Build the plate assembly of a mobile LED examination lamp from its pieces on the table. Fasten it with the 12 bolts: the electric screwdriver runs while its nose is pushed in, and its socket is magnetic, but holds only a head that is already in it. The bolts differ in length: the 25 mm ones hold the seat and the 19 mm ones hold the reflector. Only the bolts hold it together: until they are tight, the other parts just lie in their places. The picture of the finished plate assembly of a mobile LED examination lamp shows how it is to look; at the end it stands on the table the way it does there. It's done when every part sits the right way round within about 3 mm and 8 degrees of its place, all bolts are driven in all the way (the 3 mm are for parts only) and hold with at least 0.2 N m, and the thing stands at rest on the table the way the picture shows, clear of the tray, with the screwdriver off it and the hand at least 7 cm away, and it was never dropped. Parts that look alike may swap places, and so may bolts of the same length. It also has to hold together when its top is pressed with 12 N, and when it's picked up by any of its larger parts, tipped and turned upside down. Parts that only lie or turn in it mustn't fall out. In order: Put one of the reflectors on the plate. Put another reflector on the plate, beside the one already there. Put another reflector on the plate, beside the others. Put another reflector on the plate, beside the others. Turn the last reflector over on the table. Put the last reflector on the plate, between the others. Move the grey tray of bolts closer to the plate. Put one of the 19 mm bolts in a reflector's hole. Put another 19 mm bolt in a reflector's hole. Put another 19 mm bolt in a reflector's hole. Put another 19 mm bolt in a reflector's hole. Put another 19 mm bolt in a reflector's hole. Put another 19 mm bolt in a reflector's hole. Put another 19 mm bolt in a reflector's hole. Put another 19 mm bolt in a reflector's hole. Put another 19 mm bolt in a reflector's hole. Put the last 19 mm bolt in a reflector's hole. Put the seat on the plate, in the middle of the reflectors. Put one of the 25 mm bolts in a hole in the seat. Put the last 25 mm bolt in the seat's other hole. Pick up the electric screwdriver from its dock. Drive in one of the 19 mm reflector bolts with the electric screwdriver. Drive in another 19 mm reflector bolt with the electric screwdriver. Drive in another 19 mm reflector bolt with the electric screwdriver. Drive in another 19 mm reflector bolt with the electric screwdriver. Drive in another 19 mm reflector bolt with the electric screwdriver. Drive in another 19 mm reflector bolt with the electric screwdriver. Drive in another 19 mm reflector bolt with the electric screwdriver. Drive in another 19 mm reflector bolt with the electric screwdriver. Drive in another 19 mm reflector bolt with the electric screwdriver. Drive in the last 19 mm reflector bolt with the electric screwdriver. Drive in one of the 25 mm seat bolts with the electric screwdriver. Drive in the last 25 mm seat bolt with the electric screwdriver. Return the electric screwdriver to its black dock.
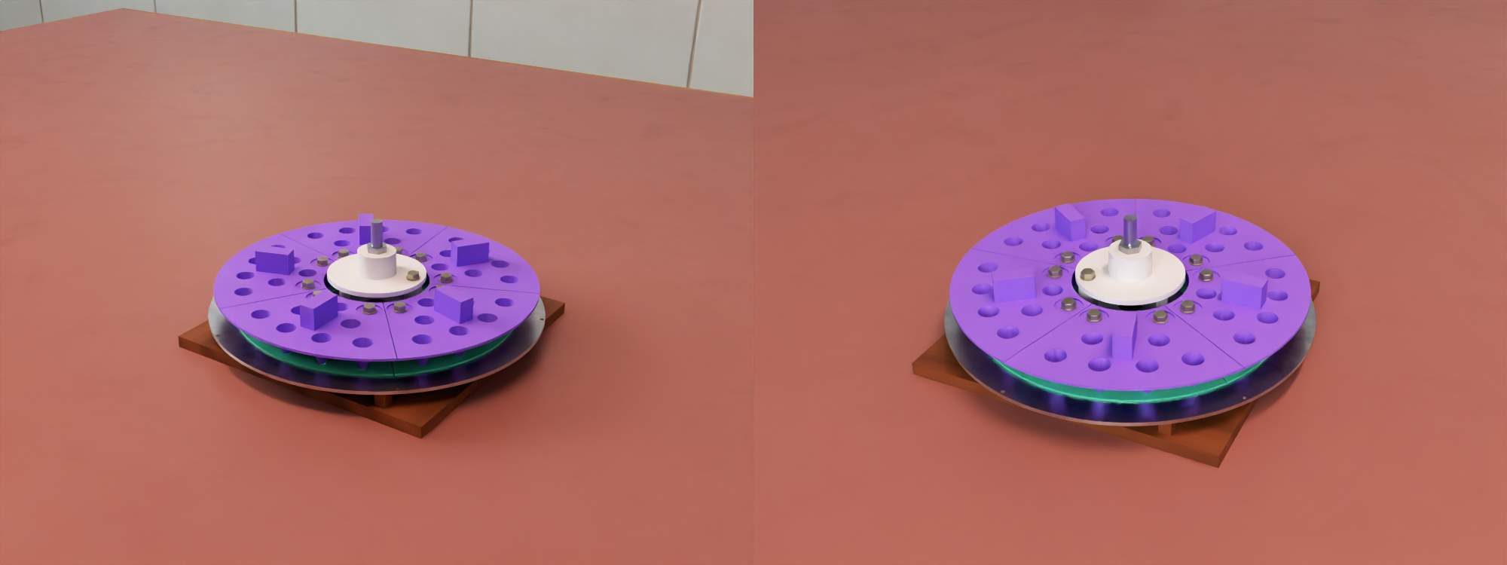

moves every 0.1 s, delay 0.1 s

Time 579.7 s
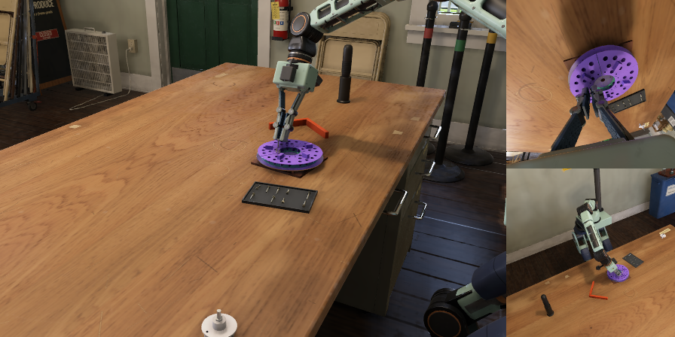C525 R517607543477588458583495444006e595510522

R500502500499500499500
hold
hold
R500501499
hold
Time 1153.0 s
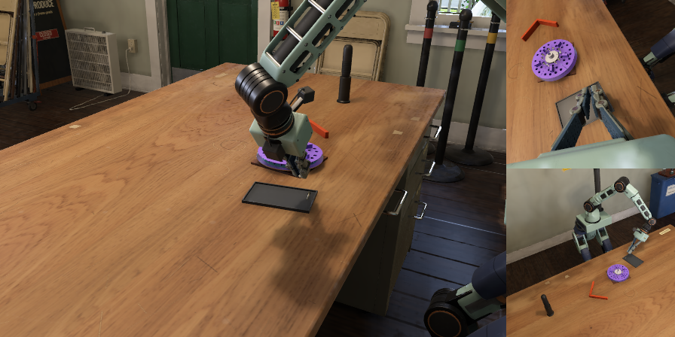C525 R524601486527582550585503448005e568482451

R501481533477506515500
R500486533477506514500
R500490534478506514500
R500492538478506515500
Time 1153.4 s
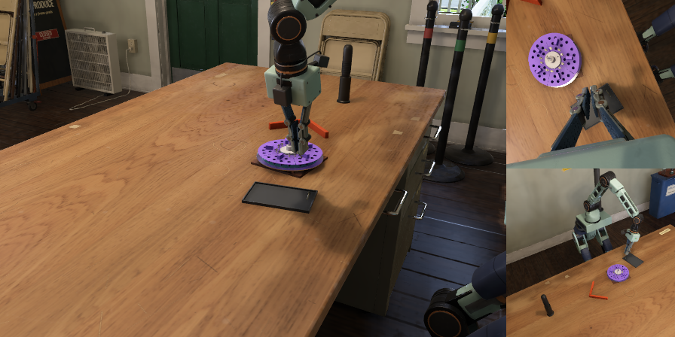C525 R524594500510598517580502439005e584471471

R501493542479507515500
R500496546481508515500
R500501547481509515500
R502507548482509514500
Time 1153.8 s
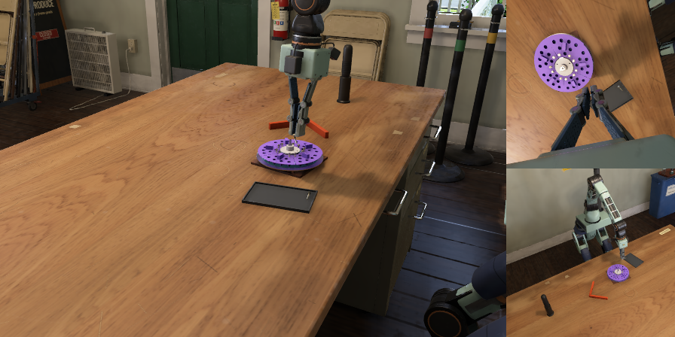C525 R524592519488598487572500430005e596474493

R502511547483509513500
R501516541485508512500
R500520536488507510500
R500520525492505507500
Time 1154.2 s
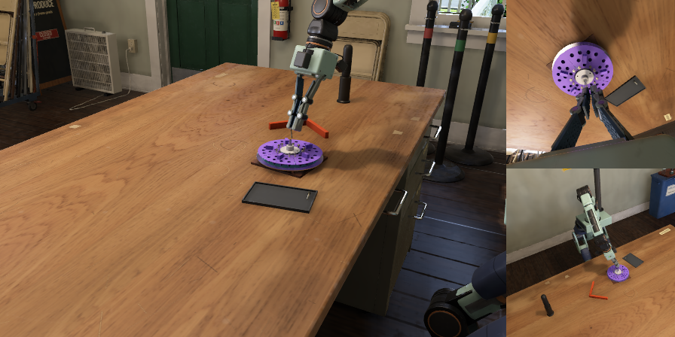C525 R525599539467589468563495422005e604488513

R500518515495503505500
R501519505
R499508502500501501505
R500499499500500500500
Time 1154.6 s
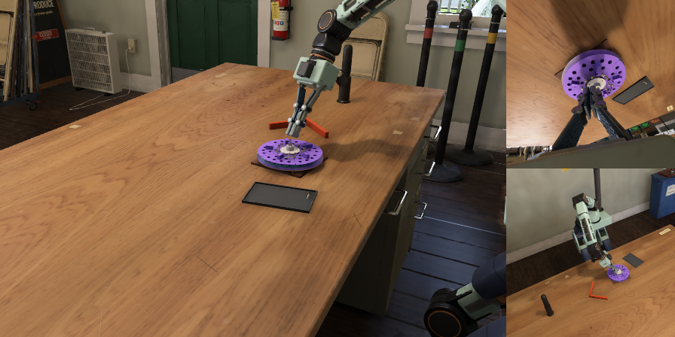C525 R525604542464586465561494421002e605495519

hold
hold
hold
hold
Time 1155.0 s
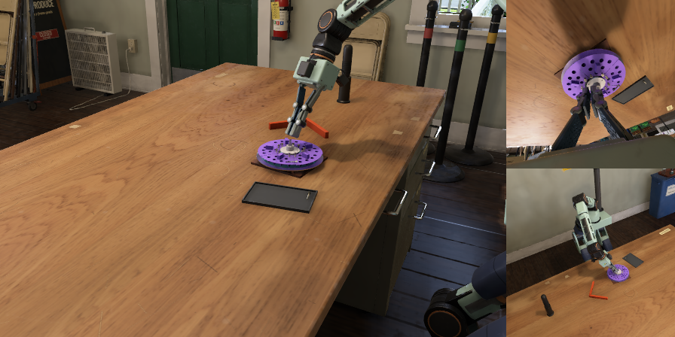C525 R525604542464586465561494421004e605495519

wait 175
R500497500
R500493500
R500490499501501499500
R501488497501503498500
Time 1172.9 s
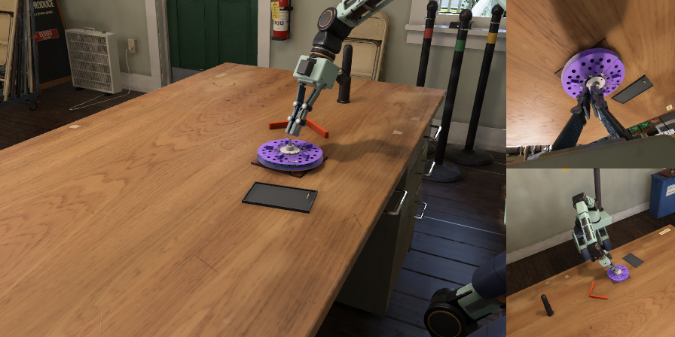C525 R525602542464587465561494421004e606493517

R501488493502505496500
R500490490503507494506
R499495485504510492500
R499500482505513490514
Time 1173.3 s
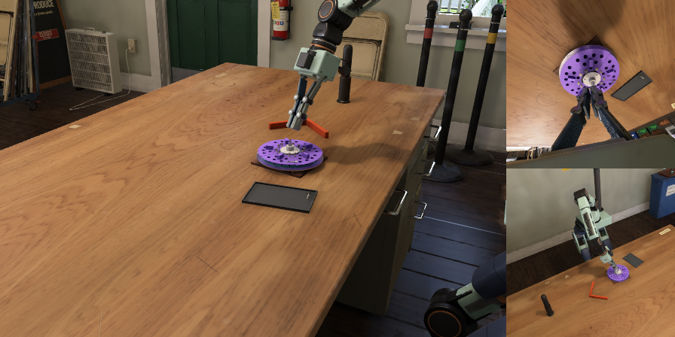C525 R525597538467590472553493416008e604485510

R499502481505514489500
R500502480505513489506
R500503480506513488500
R500503480506514488500
